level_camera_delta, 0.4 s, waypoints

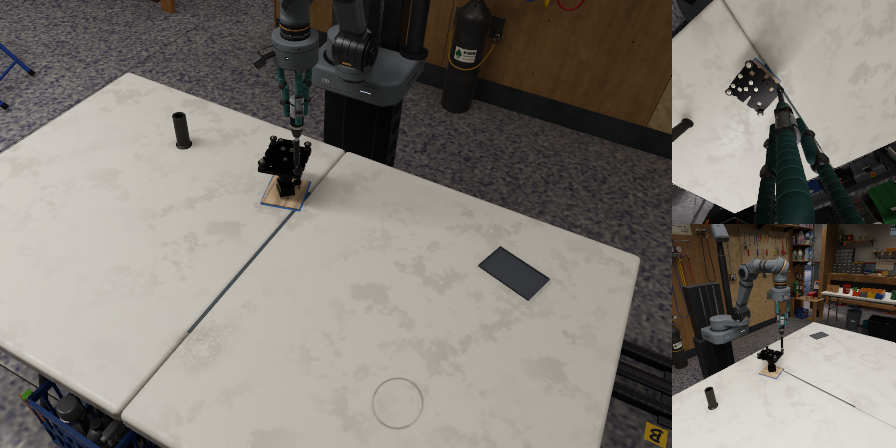R -61 789 1150, 1 100 0, 95 -1 -31, 32. Base. Camera 1098, 3 71 71, 100 -4 0

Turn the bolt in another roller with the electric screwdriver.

R509493505500500500468 B500500500
